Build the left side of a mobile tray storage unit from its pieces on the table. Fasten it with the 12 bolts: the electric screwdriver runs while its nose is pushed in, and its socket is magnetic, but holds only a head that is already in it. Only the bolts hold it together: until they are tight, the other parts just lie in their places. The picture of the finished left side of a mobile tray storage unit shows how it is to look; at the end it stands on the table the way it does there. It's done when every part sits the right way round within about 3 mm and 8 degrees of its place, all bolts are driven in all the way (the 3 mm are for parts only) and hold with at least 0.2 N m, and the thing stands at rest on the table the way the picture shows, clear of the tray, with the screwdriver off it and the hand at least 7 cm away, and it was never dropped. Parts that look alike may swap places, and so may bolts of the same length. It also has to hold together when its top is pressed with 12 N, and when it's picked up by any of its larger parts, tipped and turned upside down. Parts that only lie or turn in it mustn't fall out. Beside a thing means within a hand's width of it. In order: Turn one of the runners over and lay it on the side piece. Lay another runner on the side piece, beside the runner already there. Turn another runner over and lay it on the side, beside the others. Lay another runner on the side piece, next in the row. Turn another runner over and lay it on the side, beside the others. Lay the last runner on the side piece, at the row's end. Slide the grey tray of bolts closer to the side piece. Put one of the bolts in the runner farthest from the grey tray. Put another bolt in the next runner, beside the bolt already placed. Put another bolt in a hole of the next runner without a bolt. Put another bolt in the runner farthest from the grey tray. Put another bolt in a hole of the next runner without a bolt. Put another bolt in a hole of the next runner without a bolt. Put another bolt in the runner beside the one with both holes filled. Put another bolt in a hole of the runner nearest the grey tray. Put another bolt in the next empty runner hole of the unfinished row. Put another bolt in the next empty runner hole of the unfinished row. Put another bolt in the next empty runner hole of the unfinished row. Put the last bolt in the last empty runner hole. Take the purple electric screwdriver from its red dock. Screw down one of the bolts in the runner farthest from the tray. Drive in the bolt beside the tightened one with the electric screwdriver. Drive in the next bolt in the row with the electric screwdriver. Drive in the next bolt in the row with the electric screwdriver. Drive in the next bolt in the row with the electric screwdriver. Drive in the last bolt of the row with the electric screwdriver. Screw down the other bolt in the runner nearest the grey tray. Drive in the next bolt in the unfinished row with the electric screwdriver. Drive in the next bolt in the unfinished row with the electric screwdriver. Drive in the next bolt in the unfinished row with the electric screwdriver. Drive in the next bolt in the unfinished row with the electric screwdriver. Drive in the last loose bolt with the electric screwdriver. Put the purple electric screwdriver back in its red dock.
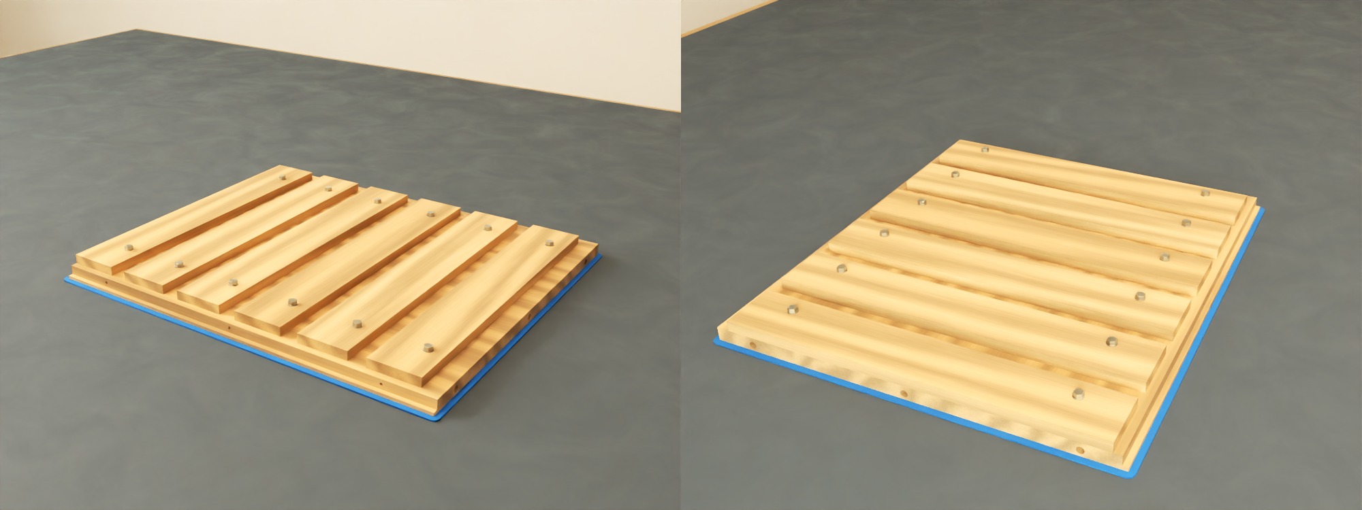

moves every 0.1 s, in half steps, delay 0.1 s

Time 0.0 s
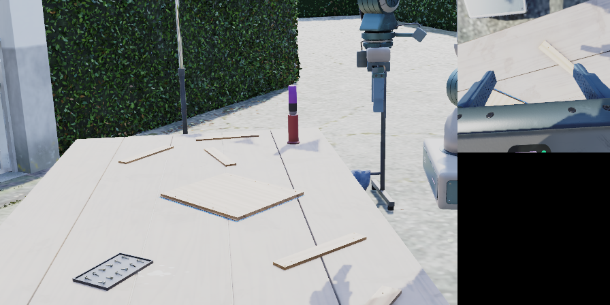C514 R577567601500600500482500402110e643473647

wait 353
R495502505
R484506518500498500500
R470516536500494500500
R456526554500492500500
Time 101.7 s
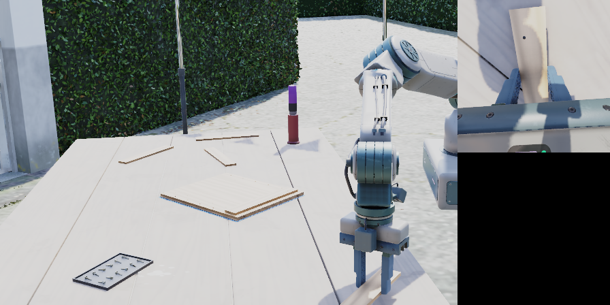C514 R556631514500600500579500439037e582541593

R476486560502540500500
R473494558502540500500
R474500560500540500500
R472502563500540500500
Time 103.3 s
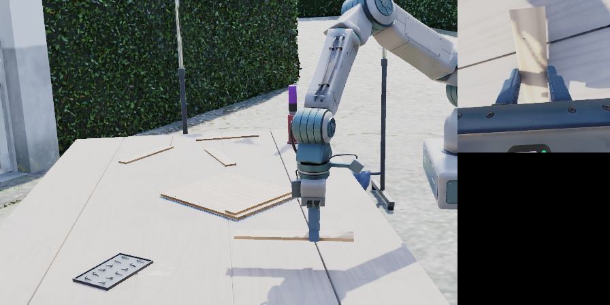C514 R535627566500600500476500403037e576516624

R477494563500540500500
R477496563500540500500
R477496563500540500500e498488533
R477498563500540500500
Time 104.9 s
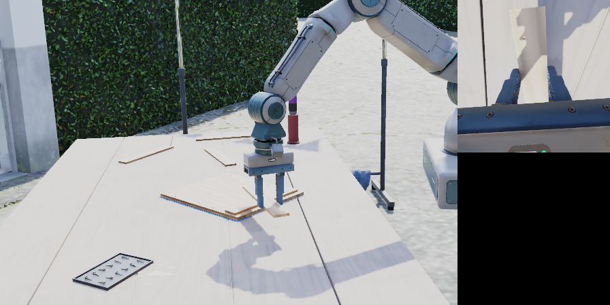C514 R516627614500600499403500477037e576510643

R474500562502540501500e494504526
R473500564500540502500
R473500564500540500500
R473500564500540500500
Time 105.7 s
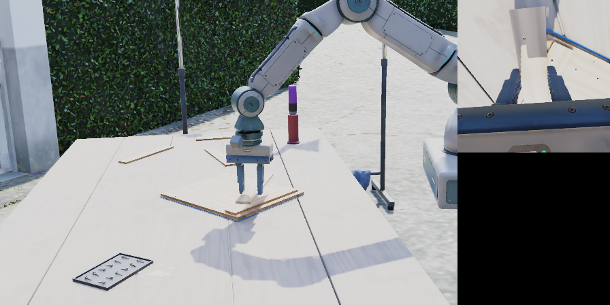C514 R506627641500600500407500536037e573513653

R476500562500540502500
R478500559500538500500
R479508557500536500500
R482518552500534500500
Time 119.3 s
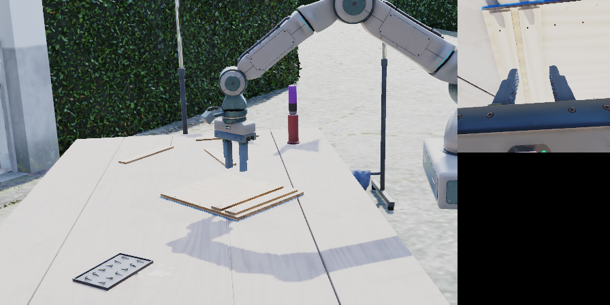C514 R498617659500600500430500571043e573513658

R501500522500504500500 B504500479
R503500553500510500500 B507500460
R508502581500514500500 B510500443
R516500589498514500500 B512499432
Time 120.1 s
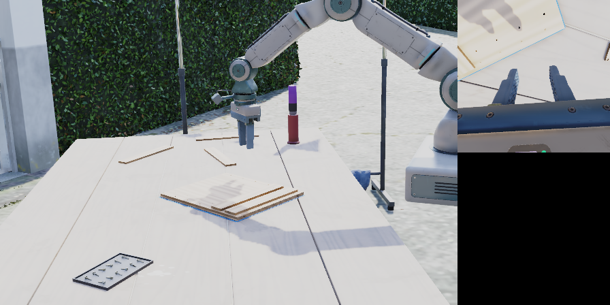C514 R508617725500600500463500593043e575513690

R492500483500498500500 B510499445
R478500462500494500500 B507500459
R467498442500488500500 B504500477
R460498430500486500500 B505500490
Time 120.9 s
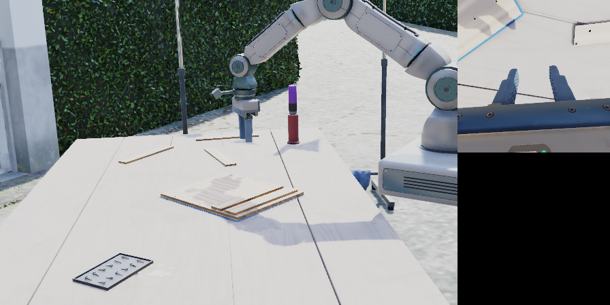C514 R505617743500600500471500596043e572513705

R519502534500506500500 B561498462
R517500527500506500500 B562498461
R510500514 B558498465
R500500498500500500500 B549498470
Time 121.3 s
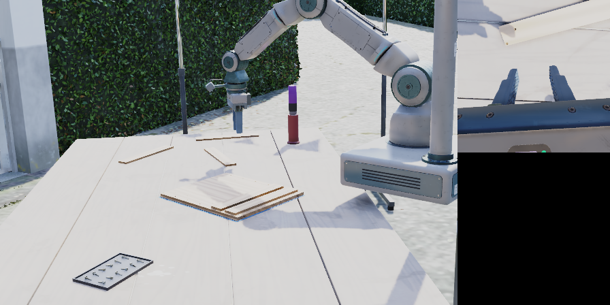C514 R500617778500600500485500599043e561513729

R492498485500496500500 B536499478
R483498473500494500500 B520499490
R472498462500492500500
R471496460500492500500 B500500501
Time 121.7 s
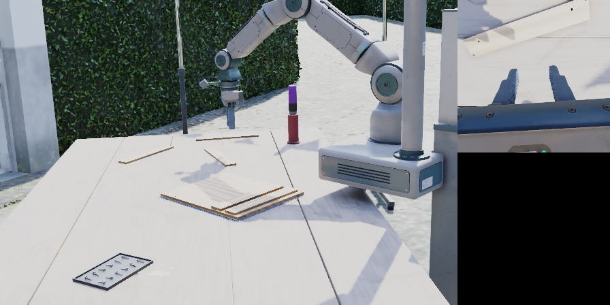C514 R494618791500600500488500599043e553513744

R481498474500494500500 B500500499
B503500497
R500502502 B504500496
R503498503 B505500496
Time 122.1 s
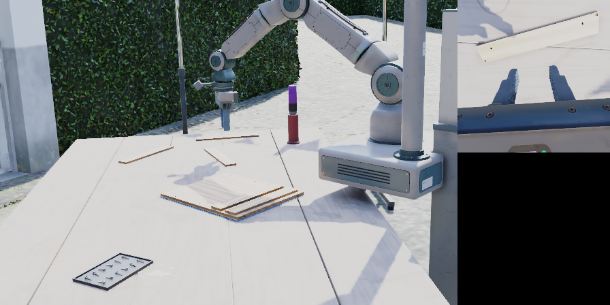C514 R490617787500600500484500599043e550513742

R503498503 B506500495
B507500495
R503502503500502500500 B508500494
B509500495
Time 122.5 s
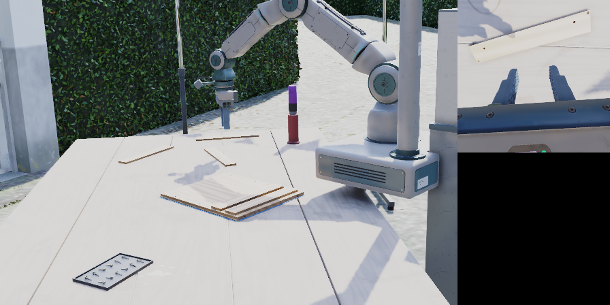C514 R490617791500600500485500599043e549513745

B510500494
B510500494
B510500493
R500498502 B510500494
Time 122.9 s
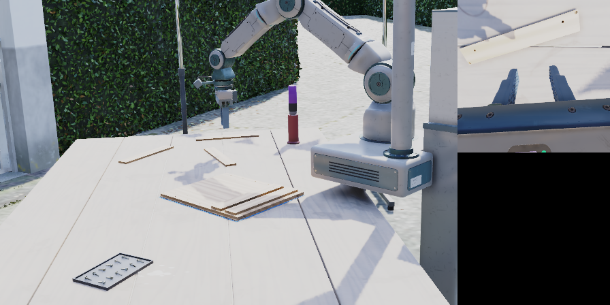C514 R489617796500600500488500599043e548513749

R500500502 B511500493
B512500493
R502500501 B512500492
B512500493
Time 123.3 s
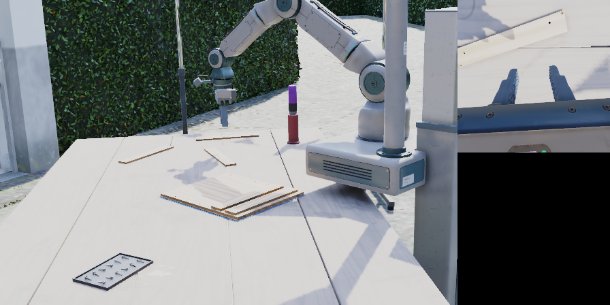C514 R489617802500600500490500599043e546513753

B511500493
B511500493
B511500493
B511500493
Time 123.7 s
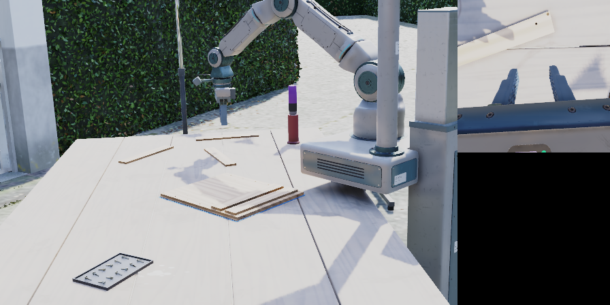C514 R488617808500600500492500600043e545513758

B511500493
R500500498 B510500494
B510500494
R498500499 B509500495
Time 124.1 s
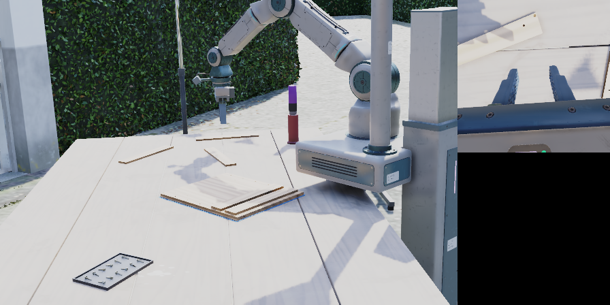C514 R487617813500600500494500600043e543513763

B508500495
R500500498 B507500495
R500500498 B507500495
R500500498 B506500496
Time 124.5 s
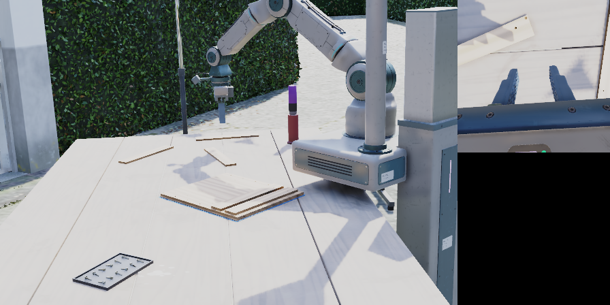C514 R487617817500600500495500600043e541513766

R498500499 B505500497
R497498497500498500500 B503500498
R497498497 B502500499
R497500497 B501500499
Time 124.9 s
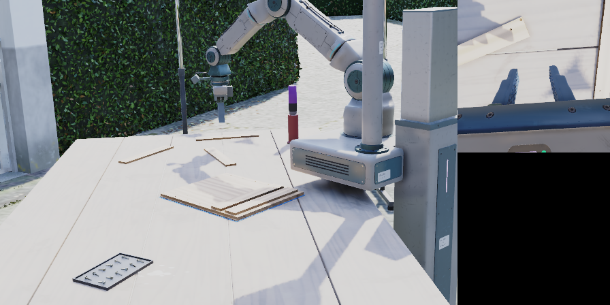C514 R486617819500600500495500600043e541513768

R497500497
R497500497
hold
R500500498
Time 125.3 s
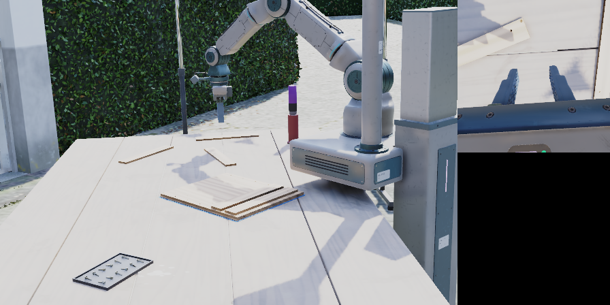C514 R485617819500600500495500600043e540513768

hold
hold
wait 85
R501500498500496500515
R502502491500490500500
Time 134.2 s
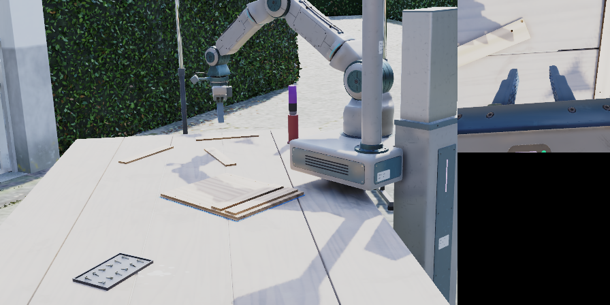C514 R485617819500600500495500600043e540513768

R502502483500482500500
R502502475500474500500
R503502468500468500500
R504504466500462500500
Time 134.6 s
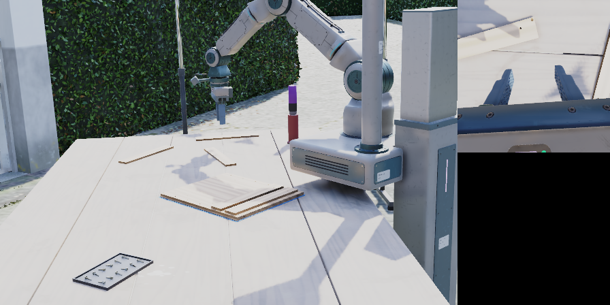C514 R486618815500600500481500598058e541512767

R503504464500460500500
R505502462500460500500
R505502462500462500500
R505502462500462500500
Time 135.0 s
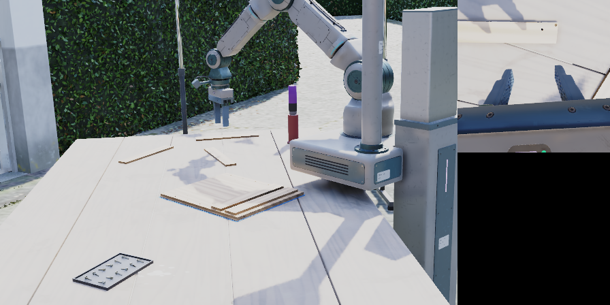C514 R487618808500600500455500589058e543508765

R505502464500462500500
R505502462500460500500
R505502462500460500500
R504504460498462500500
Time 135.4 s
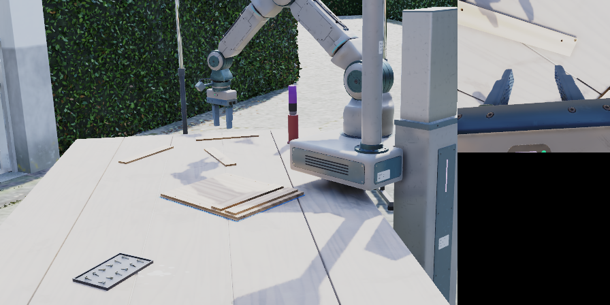C514 R488619800500600500432500574058e544505763

R505504462498462499500
R503506464500462500500
R502504465500460500500e510492500
R503504462500460500500
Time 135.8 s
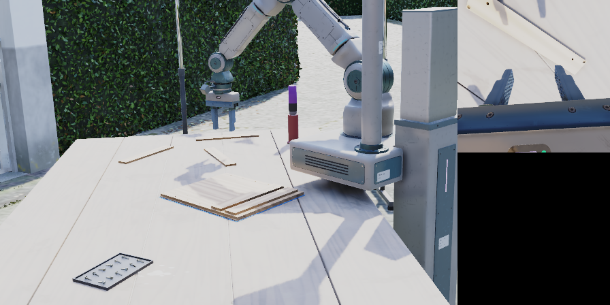C514 R488620793500600500415500553058e546503762

R503502464500462500500
R503504464500462500500
R503502464500460500500
R504502466500460500500
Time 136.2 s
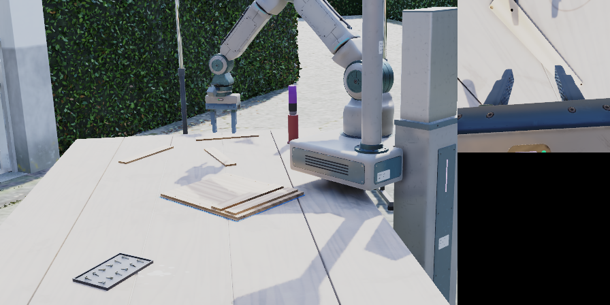C514 R489621786500600500404500528058e548501761

R503502464500462500500
R503504462500462500500
R503504462500462498500
R501504463500460498500
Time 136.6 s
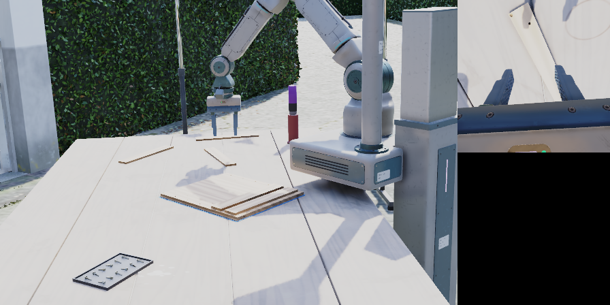C514 R490621778500600500400500500058e548500760

R502504465498462500500
R502502467498464500500
R504502474500470500500e505498503
R503502479500478500500
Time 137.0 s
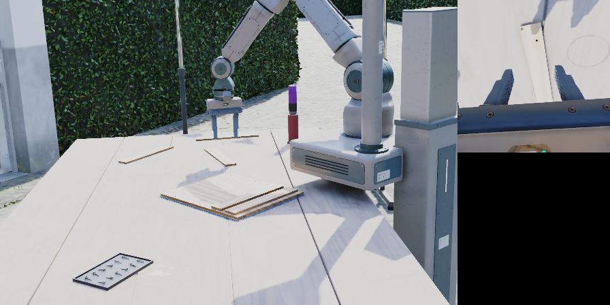C514 R490622772500600500403500475058e549499759

R503502487500486500500
hold
R500500498
hold
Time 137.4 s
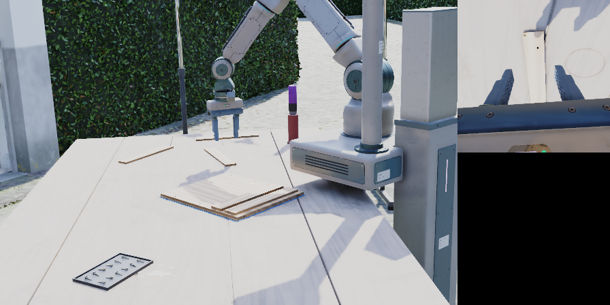C514 R490622769500600500406500466058e549499759

hold
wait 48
R500502502
R496506516498500499500
R488512534493500498500
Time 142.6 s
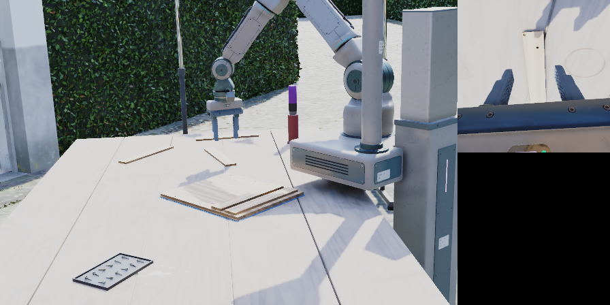C514 R490622770500600500406500466058e549499759

R479518559489500497500
R474520577487500497500
R466524587486500495500
R462528590484500496500
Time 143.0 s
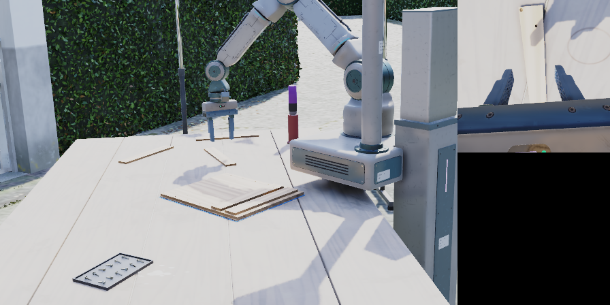C514 R485626784503600491406500466058e547510771

R465532593484500494500
R468530596484502494500e481602558
R470526594484502496500
R470526588484500496500
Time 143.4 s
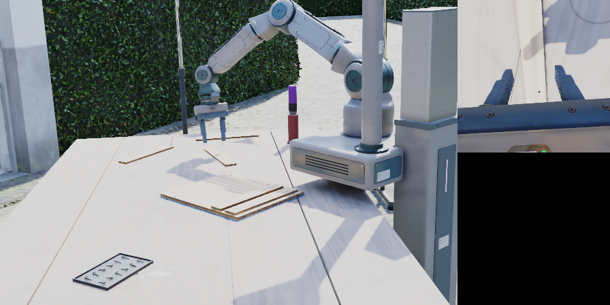C514 R478632801507598481406501467058e544525781

R479532567489500497500
R488540542
R495536520498500500500
R498528507500500500500
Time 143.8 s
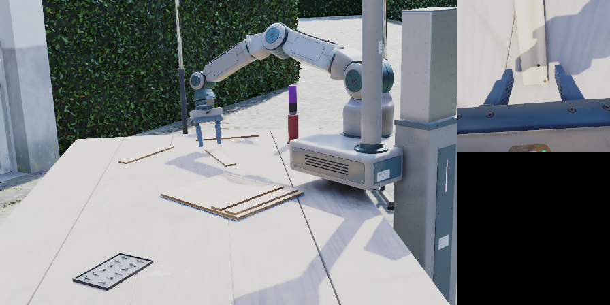C514 R475639812509596474406500467058e539545786

R499518502
hold
R500500500
R500500500500500500460
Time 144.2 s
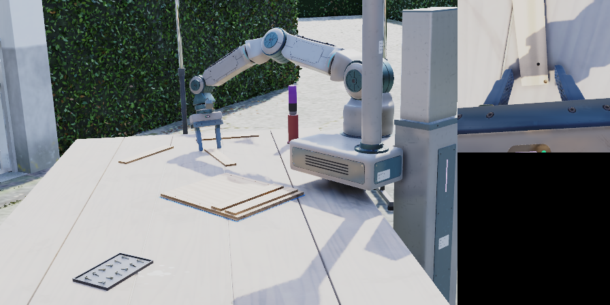C514 R475642813510596474406500467058e537549786

R500500500500500500460
R500500500500500500460
R502500500500500500490
R502500500500500500490
R500500500500500500490
R500500500
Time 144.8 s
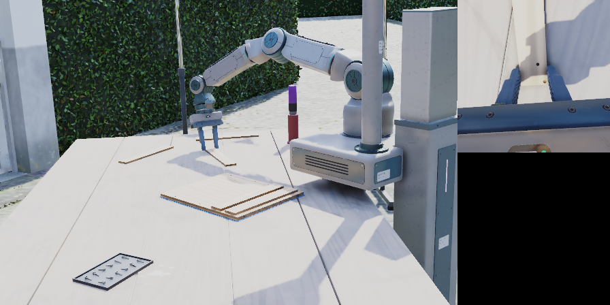C514 R475642813510596474406500467037e537549786

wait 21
R500498500
R498484500504500501500
R499462502509500504500
R498432499516502506500
R499412496525504508500
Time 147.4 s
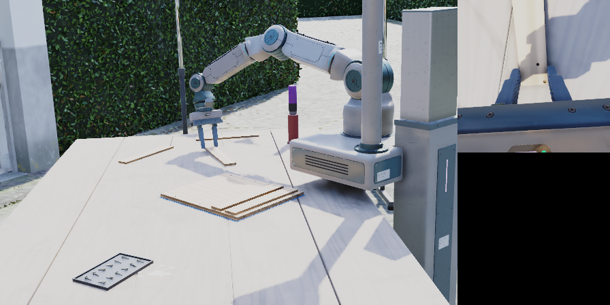C514 R474639813509597476406500467037e538545786

R500402492532506511500e532380463
R501404489535506510500
R501408489535508510500
R495412489538508511500
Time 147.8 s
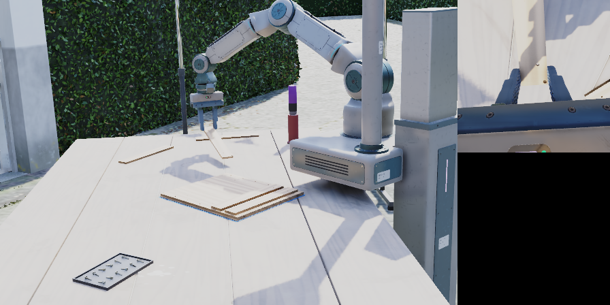C514 R474620812501600497404500471037e544522779

R493416489538508511500
R493420487537508509500
R493428489537510507500
R494438491539510507500
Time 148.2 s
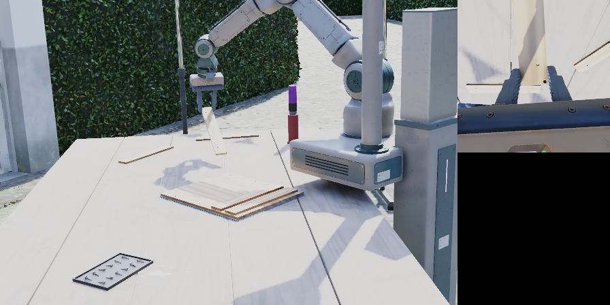C514 R473603810494597523403500476037e547504763

R496444491539508507500
R495448489539508507500
R497452488539508507500e491472432
R498456490541510506500
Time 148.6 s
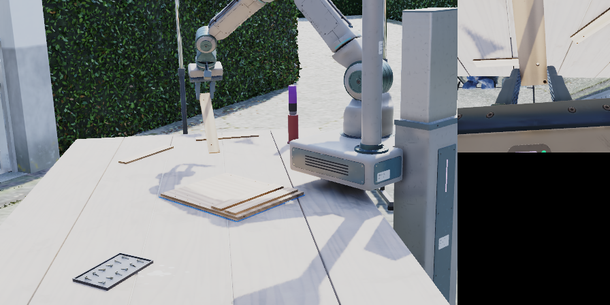C514 R472591808491587548402500482037e546495748

R498462492540510504500
R496466493540508504500
R496474493538508505500
R500480492540508504500
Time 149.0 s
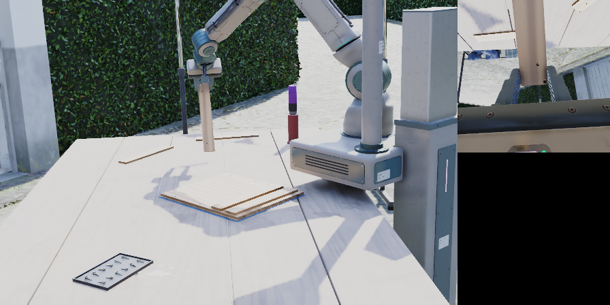C514 R472583806492570570401500488037e543492735

R500484492540508503500
R498486490540508503500
R496490491540508503500
R497496488540508503500
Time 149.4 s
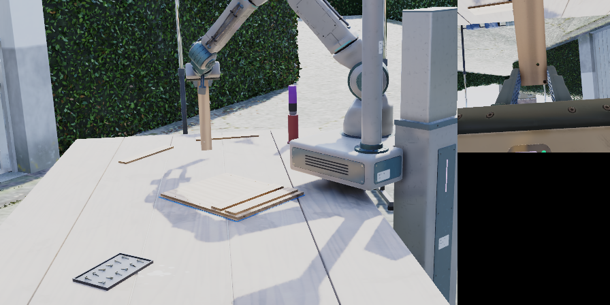C514 R471580804494549587400500493037e536495727

R497504488542508502500
R497508488541506500500
R497518486541506500500e443560479
R495524481539506501500
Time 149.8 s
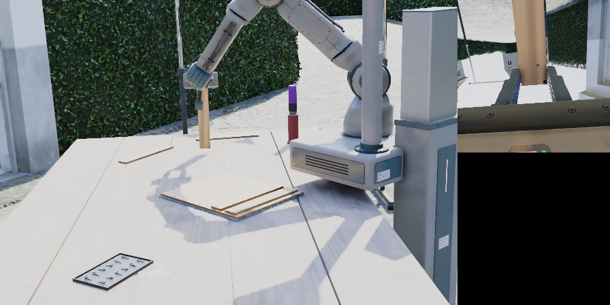C514 R471580802499522597400500499037e526503721

R496532458529504499500
R495534429514502499509
R501532411500500500500
R507532410490500500500
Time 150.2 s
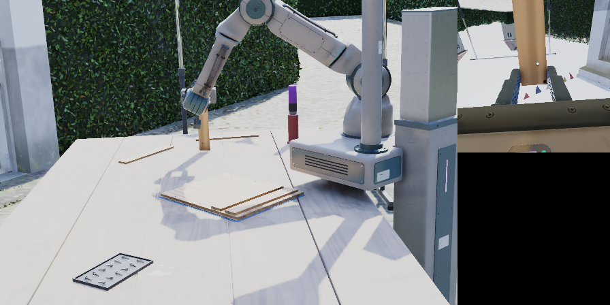C514 R470586793501502600400500501037e517514715

R504536415478500501500
R500540418467502500500
R499540428461502499500
R499540436459500500500
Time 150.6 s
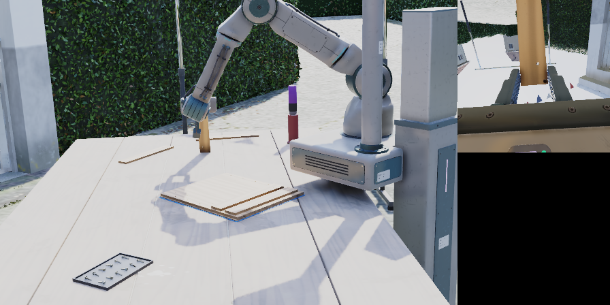C514 R470593776501515599400500501038e519512709

R499540447459500500500
R501538452459500502500
R500538459459500500500
R499538461459500500500
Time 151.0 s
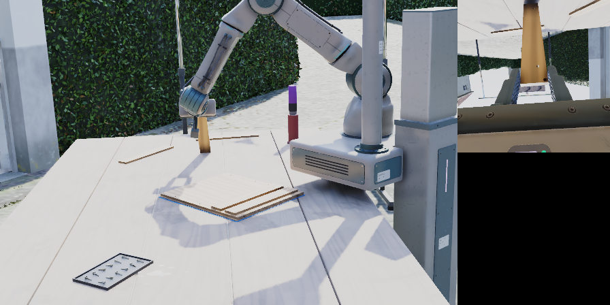C514 R470601764501542591400500501038e523507711

R498540466457500500500
R499540469457500502500
R500540473459500502500
R502538475459500500500
